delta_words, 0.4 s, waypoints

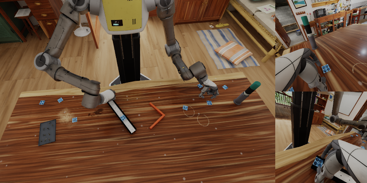R -220 824 503, -16 96 22, 77 -2 63, 19, tips 16 26 122, 17 75 124, 7 47 80, -11 43 71. L 450 833 503, -3 93 -36, -100 -1 5, 25, tips 15 -22 123, 17 -79 124, 7 -47 80, -11 -44 71. Base. Camera 869, -2 83 56, 100 2 0

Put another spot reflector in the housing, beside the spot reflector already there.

R left 9 up 28 near 9 open 4t500496500i500504500m500500500r500500500 L open 1t500500500i500500500m500500500r500500500 B500500500
